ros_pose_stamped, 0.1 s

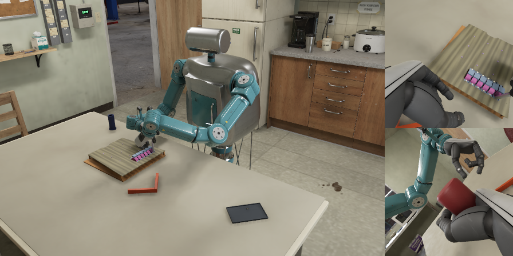R 357 -66 169, -71 70 1, 70 71 -5, 0, tips 34 65 102, 20 39 65, 5 39 65. L 510 35 179, -66 -34 -68, -74 44 50, 14, tips 15 -26 124, 15 -68 125, 7 -44 74. Base. Camera 1219 1217 899, -57 -70 -43, -76 64 -3
right_pose: {position: {x: 0.3573, y: -0.0661, z: 0.1691}, orientation: {x: -0.284, y: -0.645, z: -0.254, w: 0.663}}
right_gripper: {position: 0.0000}
right_thumb: {thumb_x: 0.0343, thumb_y: 0.0648, thumb_z: 0.1021}
right_index: {index_x: 0.0203, index_y: 0.0394, index_z: 0.0655}
right_middle: {middle_x: 0.0053, middle_y: 0.0393, middle_z: 0.0646}
left_pose: {position: {x: 0.5100, y: 0.0349, z: 0.1786}, orientation: {x: 0.527, y: -0.749, z: -0.056, w: 0.399}}
left_gripper: {position: 0.0144}
left_thumb: {thumb_x: 0.0150, thumb_y: -0.0262, thumb_z: 0.1243}
left_index: {index_x: 0.0151, index_y: -0.0677, index_z: 0.1249}
left_middle: {middle_x: 0.0065, middle_y: -0.0436, middle_z: 0.0740}
base: {forward: 0.0000, left: 0.0000, turn_left: 0.000}

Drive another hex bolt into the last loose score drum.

right_pose: {position: {x: 0.3573, y: -0.0661, z: 0.1663}, orientation: {x: -0.285, y: -0.640, z: -0.252, w: 0.667}}
right_thumb: {thumb_x: 0.0343, thumb_y: 0.0661, thumb_z: 0.1017}
right_index: {index_x: 0.0209, index_y: 0.0484, index_z: 0.0575}
right_middle: {middle_x: 0.0058, middle_y: 0.0474, middle_z: 0.0566}
left_pose: {position: {x: 0.5103, y: 0.0348, z: 0.1785}, orientation: {x: 0.527, y: -0.749, z: -0.056, w: 0.399}}
left_gripper: {position: 0.0142}
left_thumb: {thumb_x: 0.0152, thumb_y: -0.0267, thumb_z: 0.1243}
left_index: {index_x: 0.0151, index_y: -0.0676, index_z: 0.1249}
left_middle: {middle_x: 0.0065, middle_y: -0.0436, middle_z: 0.0741}
base: {forward: 0.0000, left: 0.0001, turn_left: 0.000}
